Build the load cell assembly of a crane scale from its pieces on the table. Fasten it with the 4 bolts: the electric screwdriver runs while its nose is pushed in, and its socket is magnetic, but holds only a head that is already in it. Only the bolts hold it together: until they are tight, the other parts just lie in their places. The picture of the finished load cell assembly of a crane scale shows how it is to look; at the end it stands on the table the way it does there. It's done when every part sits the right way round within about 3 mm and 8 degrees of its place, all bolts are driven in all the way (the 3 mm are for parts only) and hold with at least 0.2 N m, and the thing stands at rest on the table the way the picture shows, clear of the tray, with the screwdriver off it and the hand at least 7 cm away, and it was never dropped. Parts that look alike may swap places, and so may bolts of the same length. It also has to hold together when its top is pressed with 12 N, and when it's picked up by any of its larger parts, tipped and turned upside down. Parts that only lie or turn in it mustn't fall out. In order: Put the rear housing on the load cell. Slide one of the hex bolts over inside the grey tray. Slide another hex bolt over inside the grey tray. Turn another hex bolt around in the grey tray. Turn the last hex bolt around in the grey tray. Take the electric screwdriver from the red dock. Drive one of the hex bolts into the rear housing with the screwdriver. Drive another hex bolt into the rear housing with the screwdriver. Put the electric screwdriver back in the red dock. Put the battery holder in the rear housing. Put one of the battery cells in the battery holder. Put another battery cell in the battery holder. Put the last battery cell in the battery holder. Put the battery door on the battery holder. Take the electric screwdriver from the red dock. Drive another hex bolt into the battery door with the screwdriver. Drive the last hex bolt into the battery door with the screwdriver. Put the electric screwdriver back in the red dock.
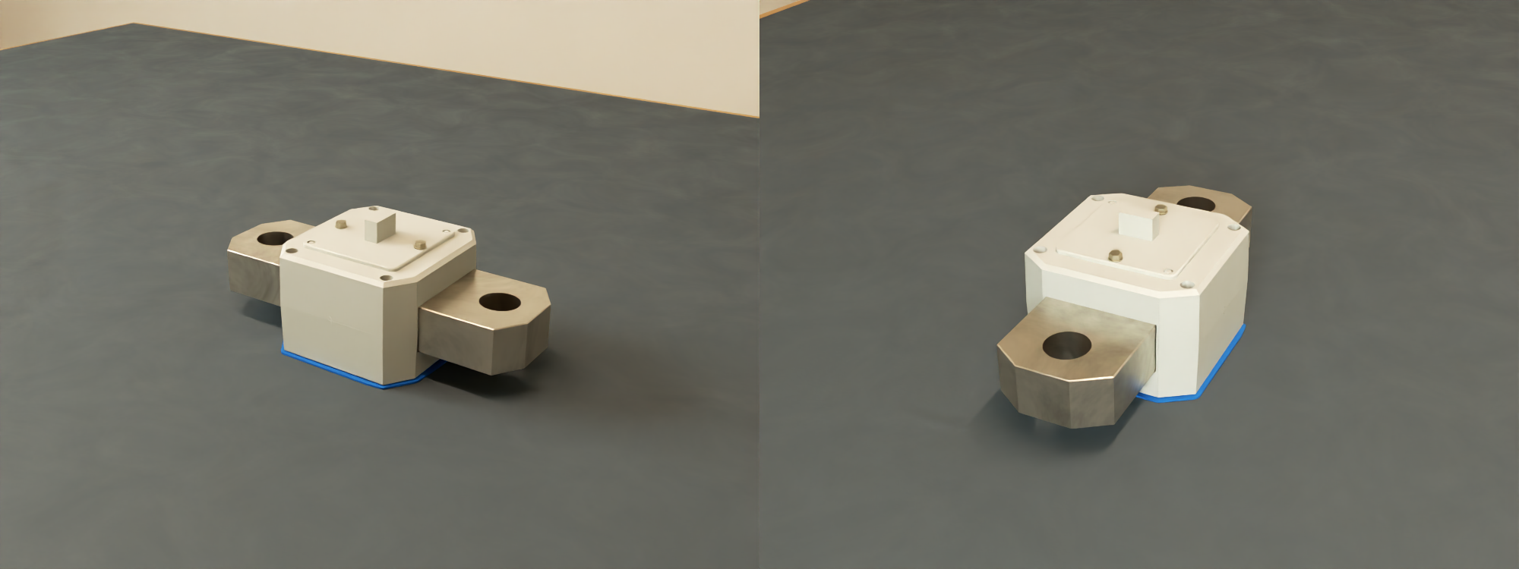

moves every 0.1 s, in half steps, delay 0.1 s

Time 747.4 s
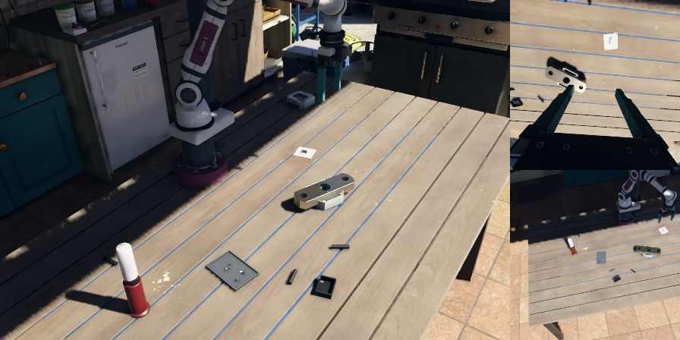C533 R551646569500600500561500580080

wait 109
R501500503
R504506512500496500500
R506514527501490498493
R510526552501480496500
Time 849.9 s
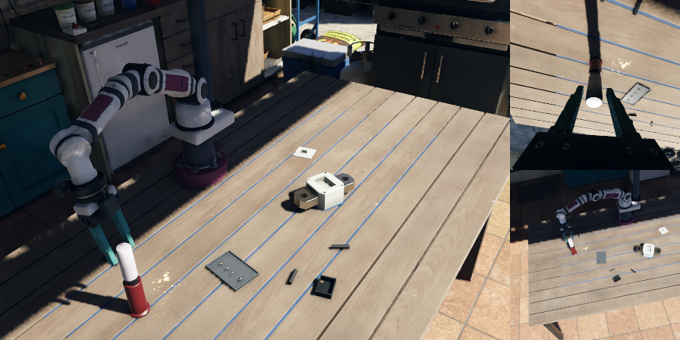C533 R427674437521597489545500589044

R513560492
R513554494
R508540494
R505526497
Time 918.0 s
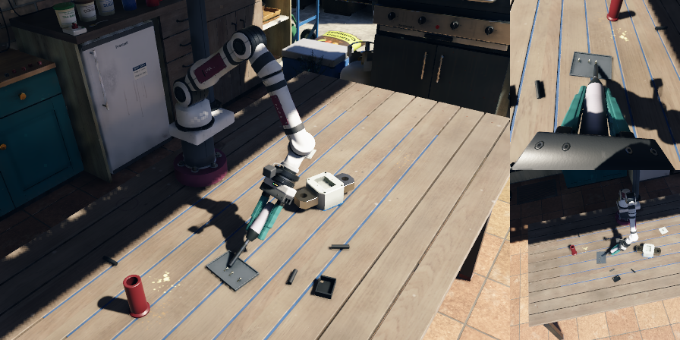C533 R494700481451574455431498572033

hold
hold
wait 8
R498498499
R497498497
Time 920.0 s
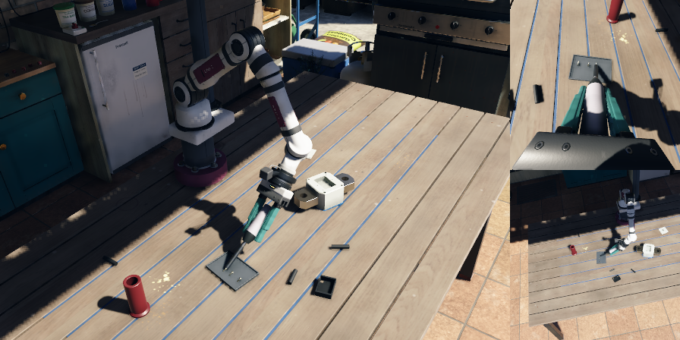C533 R492700479450574454431498572033

R499504497
R495504496
R491502495
R492502493
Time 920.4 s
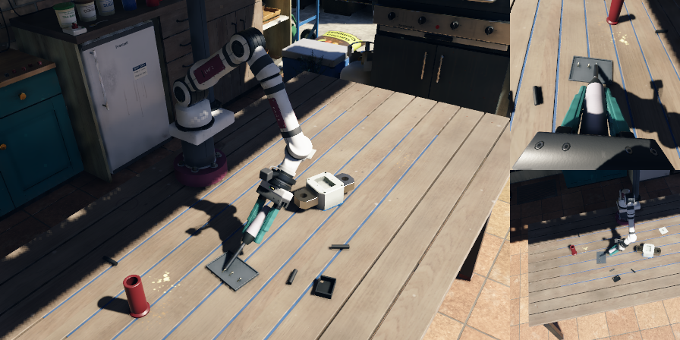C533 R491700478450573454431498572033

R492502493
R490502492
R490502492
R493502496
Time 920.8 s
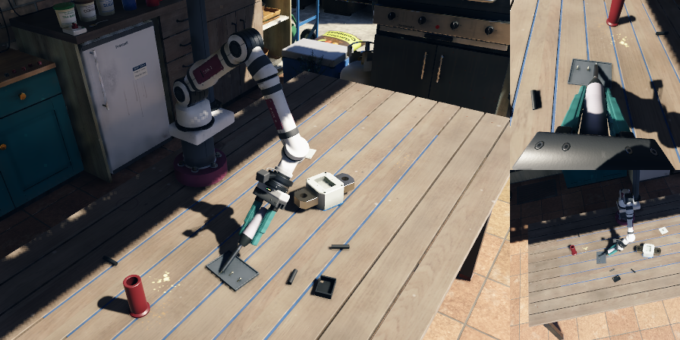C533 R489700477450573454431498572033

R495502496
hold
hold
R497502497
hold
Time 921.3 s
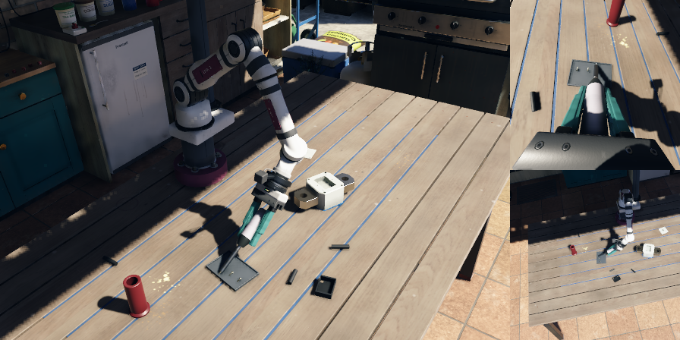C533 R489700476450574454431498572033

R495500496
R495498496
hold
R494498498
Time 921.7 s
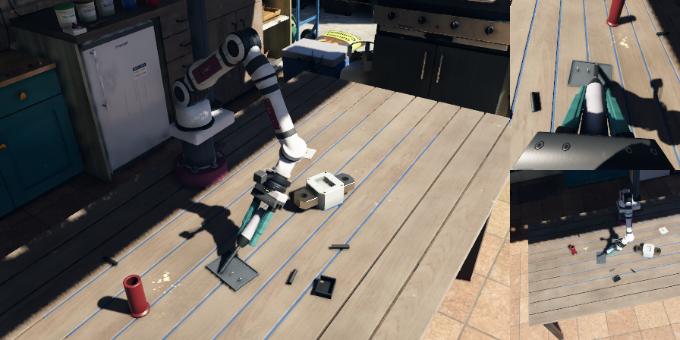C533 R488700476450574455431498572033

R496500499500500500500
R496500499
R497500497
hold
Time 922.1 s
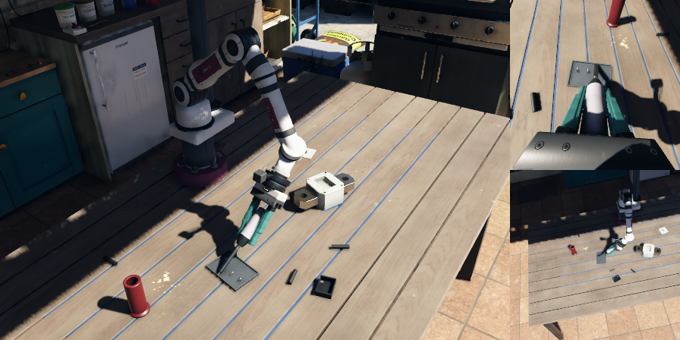C533 R488700476451574455431498572033

R497498497
R498498499
R502498501
R507498504
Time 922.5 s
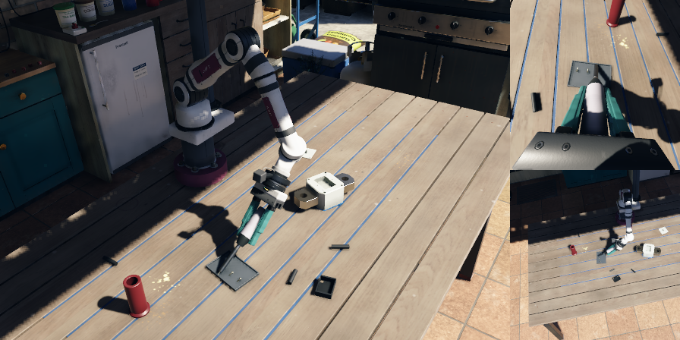C533 R489699476451574455431498572033

R511498510
R513498513
R513500511
R510500509
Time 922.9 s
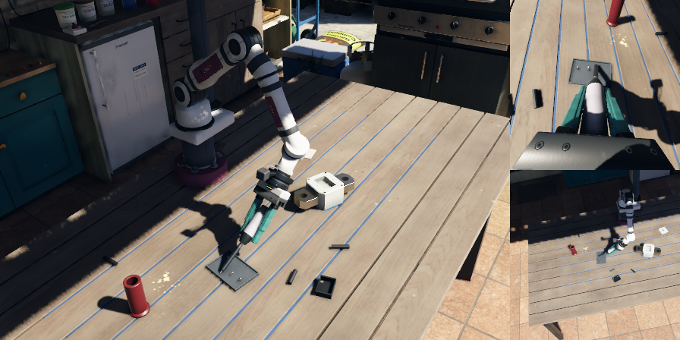C533 R491699478450574454431498572033

hold
hold
R502498501
hold
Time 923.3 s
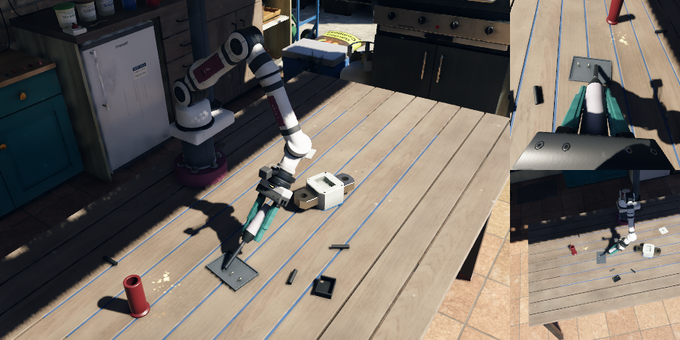C533 R492699479450574455431498572033

hold
hold
hold
hold
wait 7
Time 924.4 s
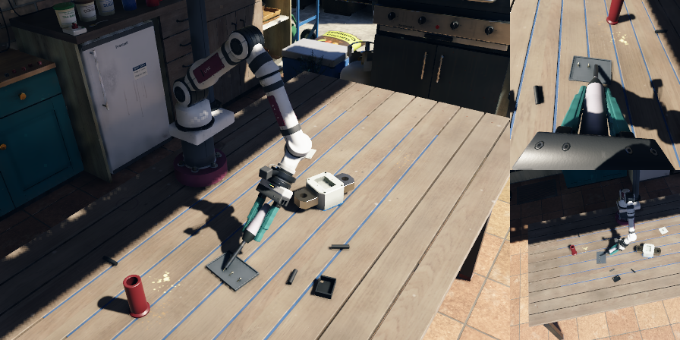C533 R492699479450574455431498572033

hold
hold
hold
hold
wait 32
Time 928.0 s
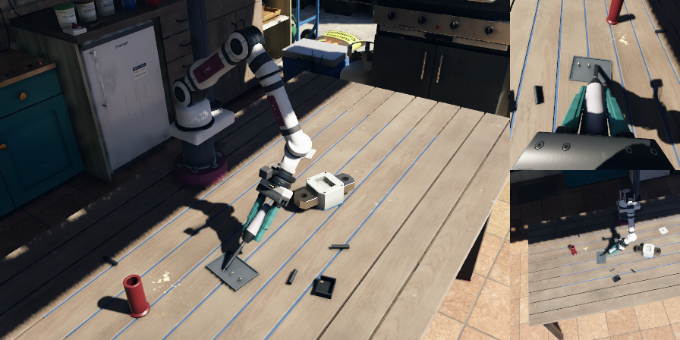C533 R492699479450574455431498572033

hold
hold
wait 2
R502492501
R503480503
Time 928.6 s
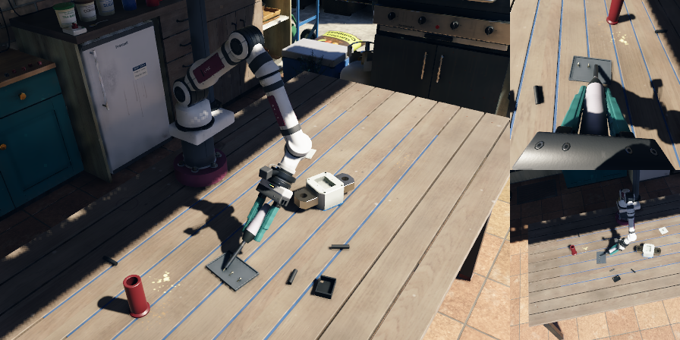C533 R492699479450574455431498572033

R512466515503506492500
R527456532506512483500
R537452546509516480500
R544452552512518477500
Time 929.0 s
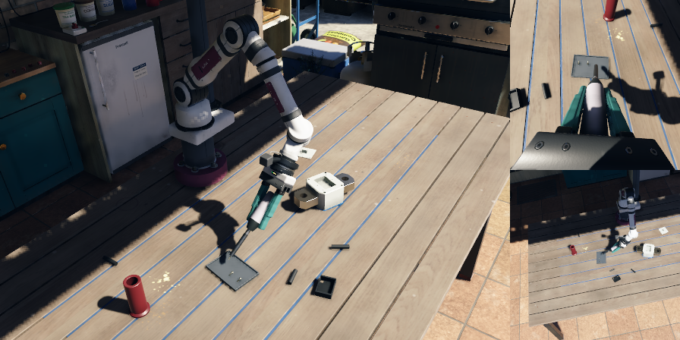C533 R497690486455580461436502577033

R547456556511518474500
R548458558511518474500
R548462558511518474500
R551464555513518475500
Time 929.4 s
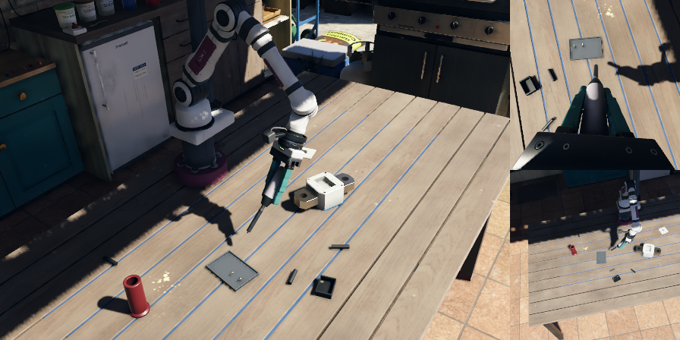C533 R508681498468590472448508585033

R552468553513518473500
R552470553511520472500
R548472552511520474500
R548474554511518474500
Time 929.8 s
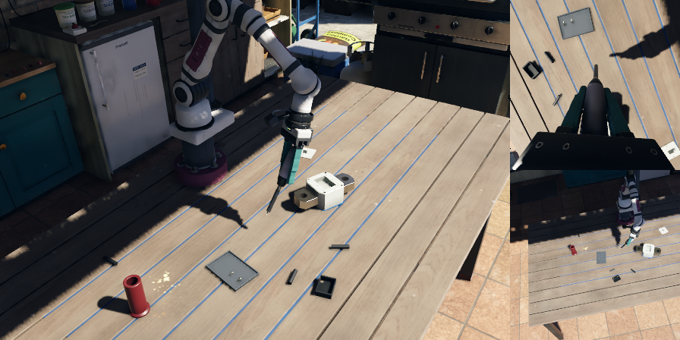C533 R518674509483597484463509592033

R549478554511518472500
R551480555511518472500
R551480557513518475500
R549480554513518475500
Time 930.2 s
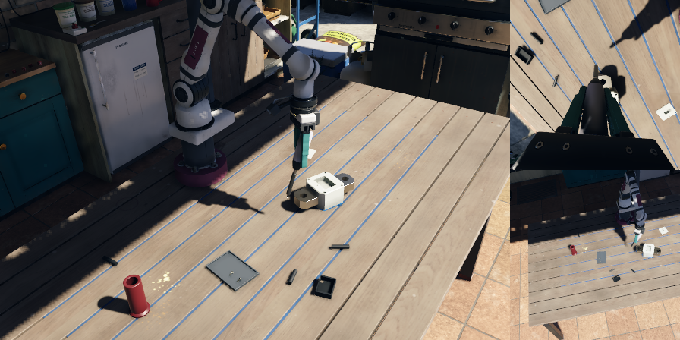C533 R529670522501600492477508597033

R548484554511518472500
R548486554511518474500
R545490549510516476500
R540498538509514480500
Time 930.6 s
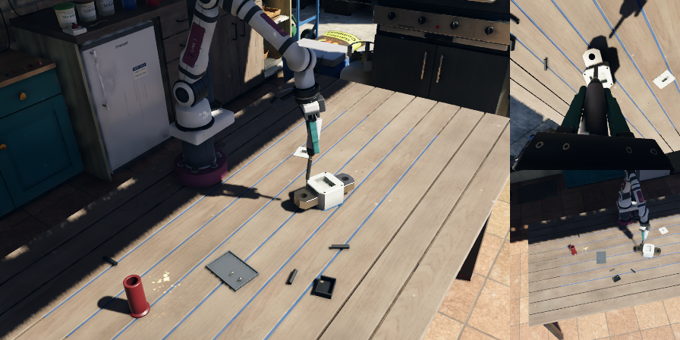C533 R539667533519598498491503599033

R528506524506510487500
R513512511504504493500
R505510504
hold
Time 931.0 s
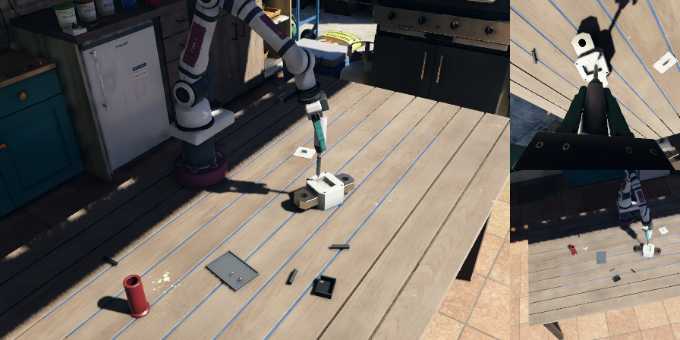C533 R543669536525597501495500600033

R500500500
hold
hold
hold
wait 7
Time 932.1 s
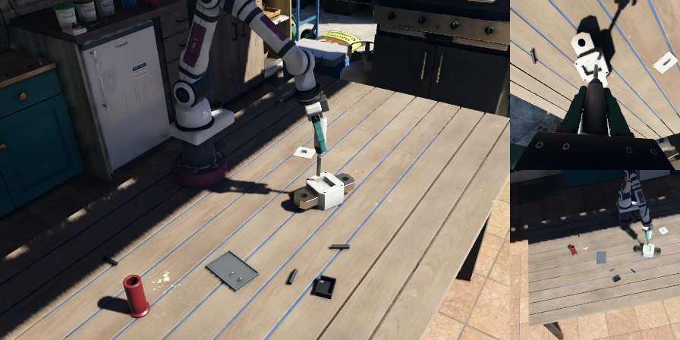C533 R543670536525597501495500600033

hold
hold
hold
hold
hold
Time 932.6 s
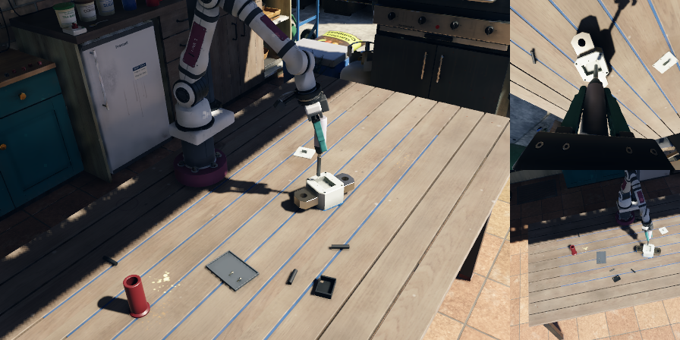C533 R543670536525597501495500600033

hold
hold
hold
hold
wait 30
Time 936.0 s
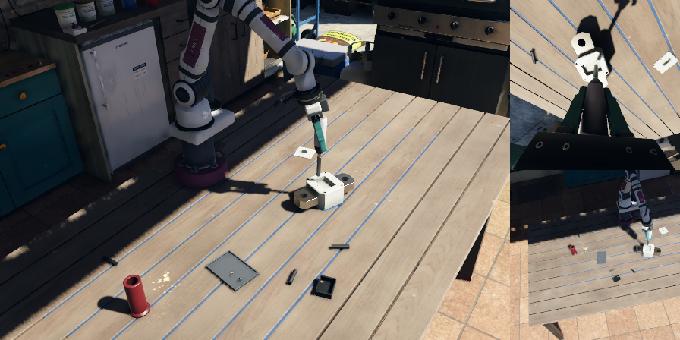C533 R543670536525597501495500600033

hold
hold
hold
hold
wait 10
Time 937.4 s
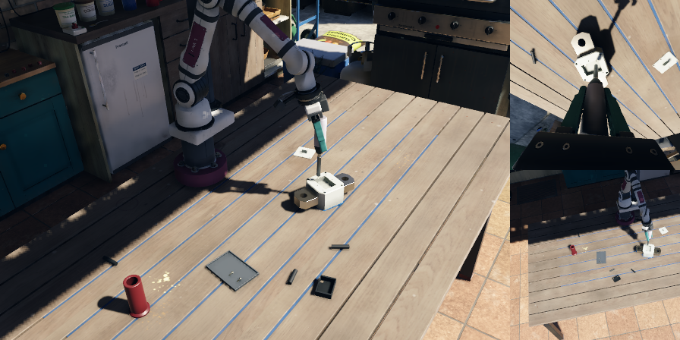C533 R543670536525597501495500600033

hold
hold
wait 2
R500502500
R499508497
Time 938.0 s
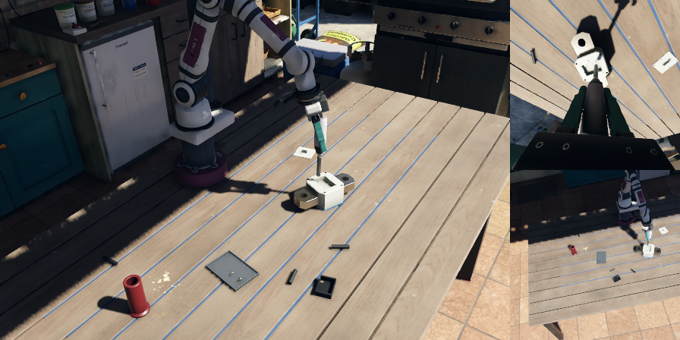C533 R543670536525597501495500600033

R498510499
R497508501
R497510501
R498512499
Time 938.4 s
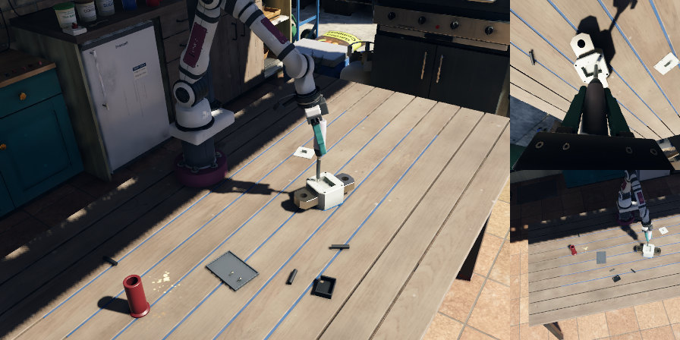C533 R543673536525597501495500600033

R498510499
R496506499
R496504499
R498504499
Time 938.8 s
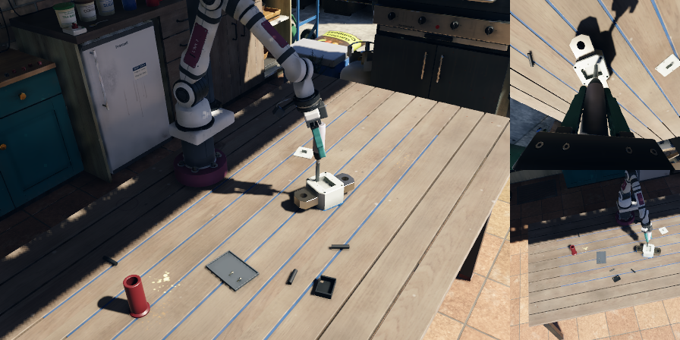C533 R542675536526597501495500600033

R498504499
R498506499
hold
R499506502
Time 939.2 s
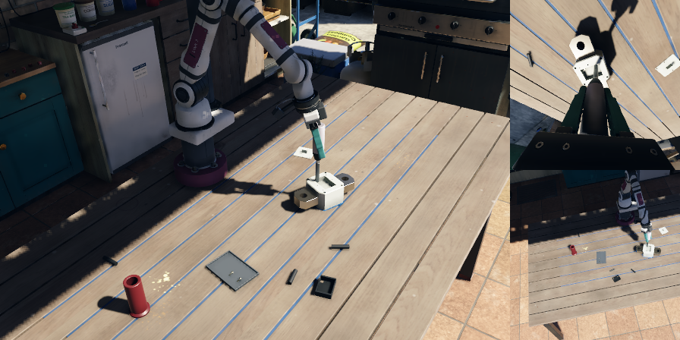C533 R542675536526597501495500600033

hold
hold
R498504499
hold
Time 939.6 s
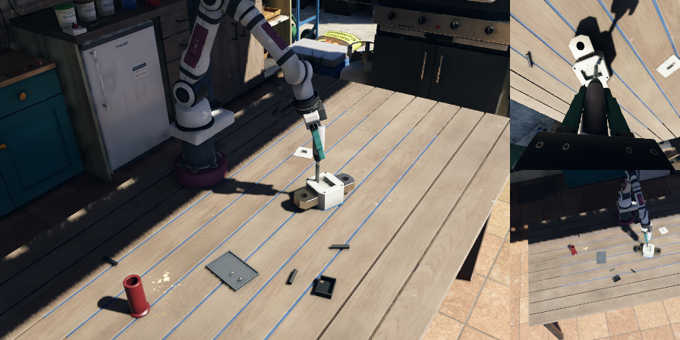C533 R542676536526597501495500600033

hold
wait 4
R500502500
R500504500
R498506499
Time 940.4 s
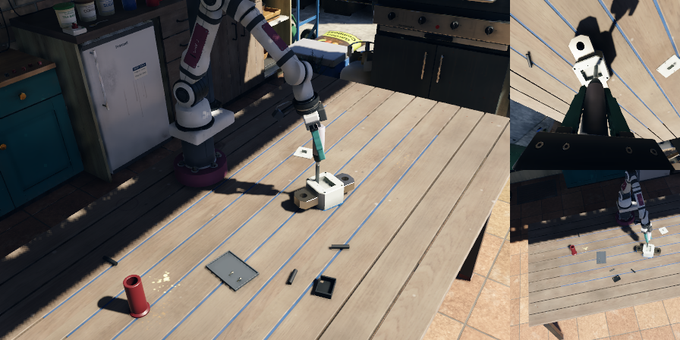C533 R542676536526597501495501600033

R498508499
hold
hold
R498506499
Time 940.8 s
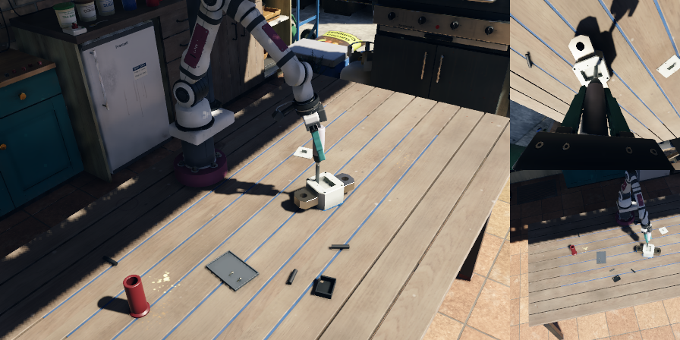C533 R542677536526597501495500600033

hold
R498508499
hold
hold
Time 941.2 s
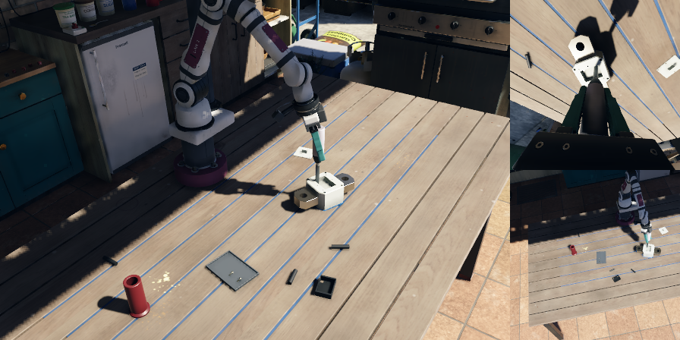C533 R542677536526597501495500600033

hold
R500506500
R500506500
R500508500
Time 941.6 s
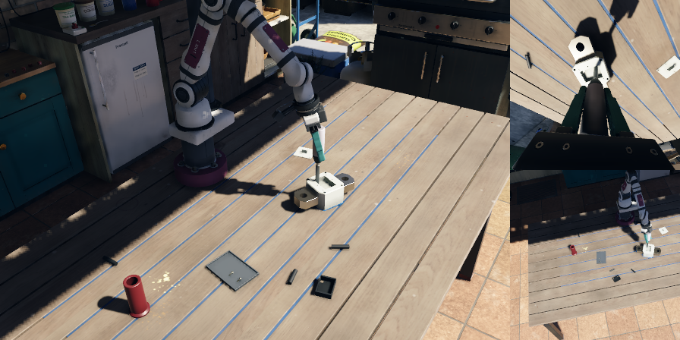C533 R542677536525597501495500600033

hold
hold
hold
hold
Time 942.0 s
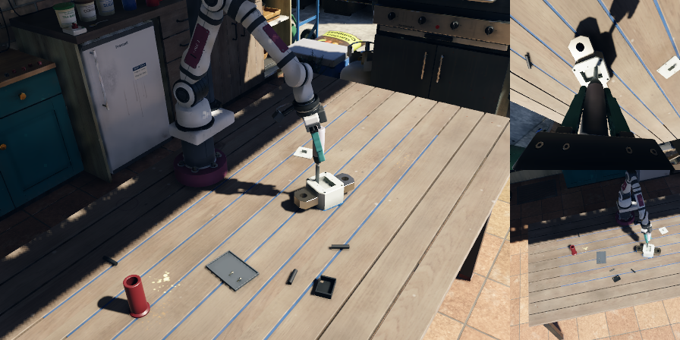C533 R542677536525597501495500600033

R500506500
R500508500
hold
hold
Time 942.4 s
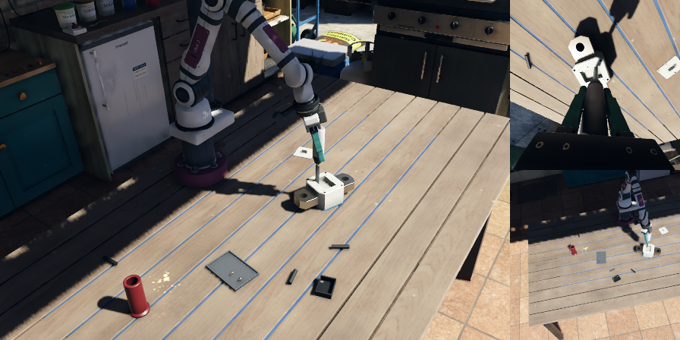C533 R542678536525597501495500600033

hold
hold
R500508500
hold
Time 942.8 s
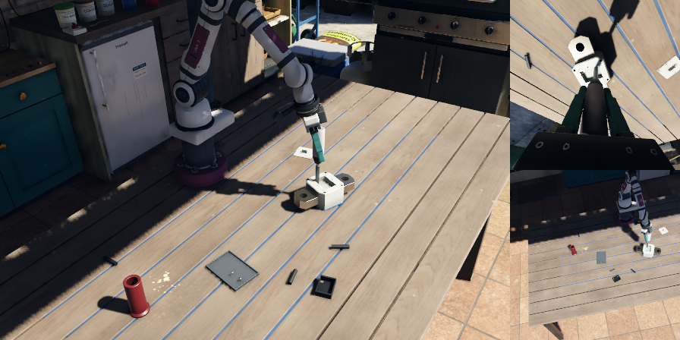C533 R542678536525597501495500600033

hold
hold
hold
hold
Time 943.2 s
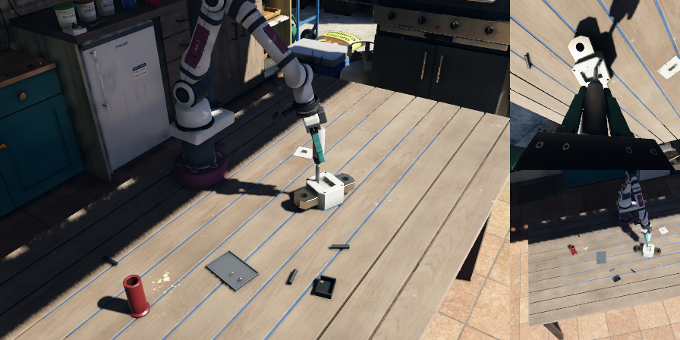C533 R542678536525597501495500600033

R500508500
hold
hold
hold
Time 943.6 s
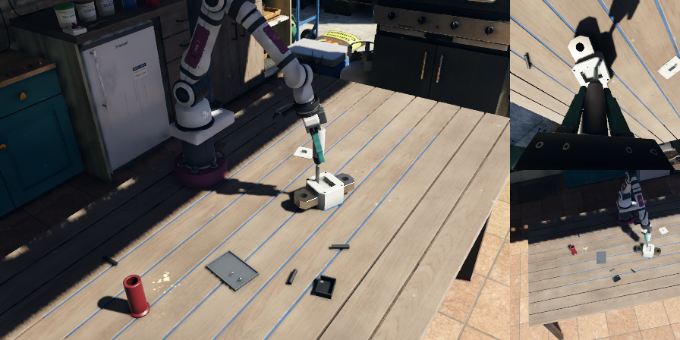C533 R542678536525597501495500600033

hold
hold
hold
R500508500
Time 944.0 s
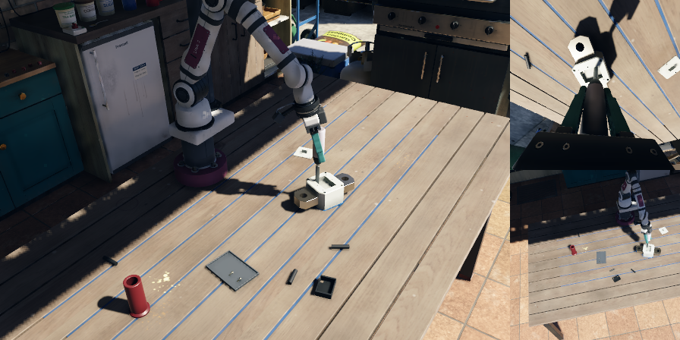C533 R542678536525597501494500600033

hold
hold
hold
hold
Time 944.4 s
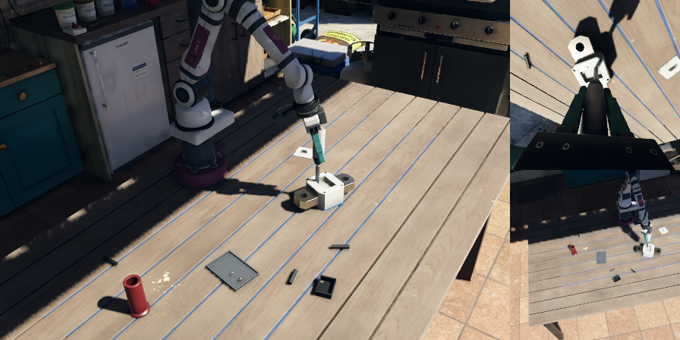C533 R542678536525597501495500600033

hold
hold
hold
hold
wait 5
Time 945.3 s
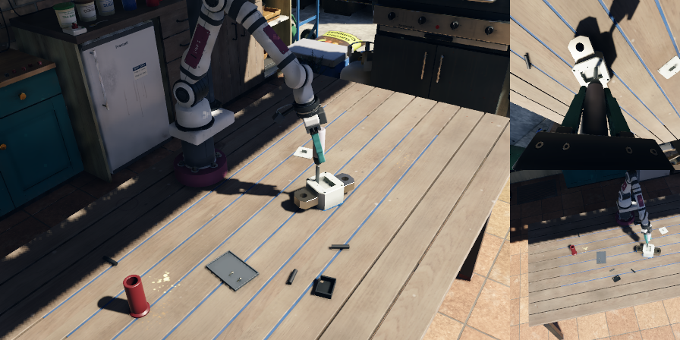C533 R542678536525597501495500600033

hold
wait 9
R499496502
R499480502
R495464496
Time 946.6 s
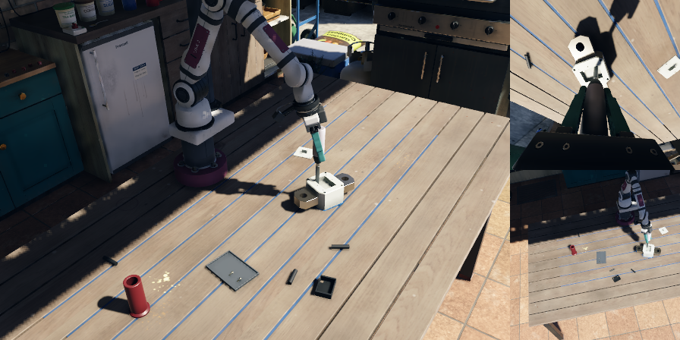C533 R542677536526597500495501600033

R489448490
R466456470499504502500
R440472446499510502500
R423482432500510500500
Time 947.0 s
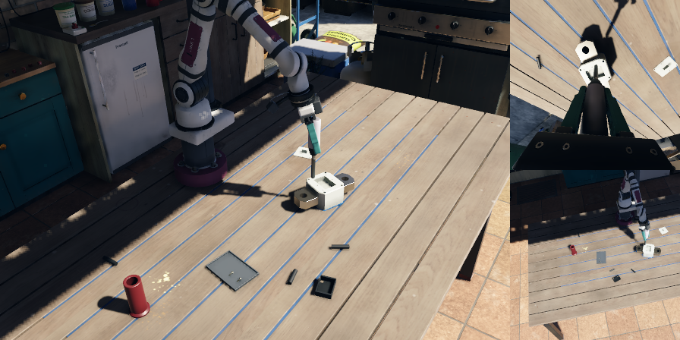C533 R535668530526597500498500600033

R418486429499510502500
R419488427499512504500
R419486427499512504500
R421486427497512501500
